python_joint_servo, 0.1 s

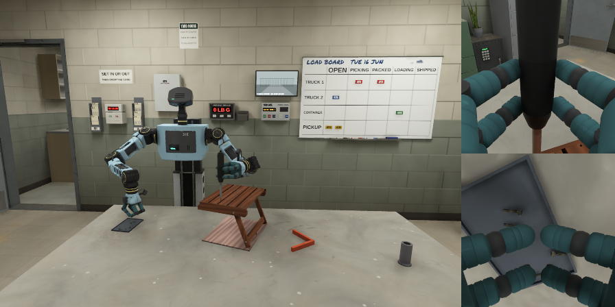R joints 57 31 -69 80 62 -88 -15, 520 -158 44, -1 1 -100, 51 86 0, 3, tips 19 -10 109, 19 9 109, -19 10 109, -19 -10 109. L joints 30 37 1 80 103 -50 30, 666 315 330, 78 -62 -1, -62 -78 0, 21, tips 19 19 130, 19 -18 130, -19 -18 130, -19 19 130. Torso joints 690. Base. Camera 1825 425 625, -98 -6 -18, -6 100 0
right.servo_j([0.997, 0.543, -1.204, 1.402, 1.089, -1.528, -0.259])
right.gripper.move(0.003)
right.move_thumb(0.019, -0.010, 0.109)
right.move_index(0.019, 0.009, 0.109)
right.move_middle(-0.019, 0.010, 0.109)
right.move_ring(-0.019, -0.010, 0.109)
left.servo_j([0.524, 0.640, 0.012, 1.393, 1.801, -0.872, 0.518])
left.gripper.move(0.021)
left.move_thumb(0.019, 0.019, 0.130)
left.move_index(0.019, -0.018, 0.130)
left.move_middle(-0.019, -0.018, 0.130)
left.move_ring(-0.019, 0.019, 0.130)
torso.move(0.690)
base.move(0.000, 0.000, 0.000)

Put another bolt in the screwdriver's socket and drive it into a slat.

right.servo_j([1.020, 0.519, -1.228, 1.357, 1.095, -1.510, -0.469])
right.move_index(0.019, 0.010, 0.109)
right.move_ring(-0.019, -0.009, 0.109)
left.servo_j([0.522, 0.641, 0.013, 1.396, 1.799, -0.870, 0.522])
left.gripper.move(0.006)
left.move_thumb(0.019, -0.003, 0.121)
left.move_index(0.018, 0.018, 0.108)
left.move_middle(-0.020, 0.018, 0.108)
left.move_ring(-0.020, -0.016, 0.110)
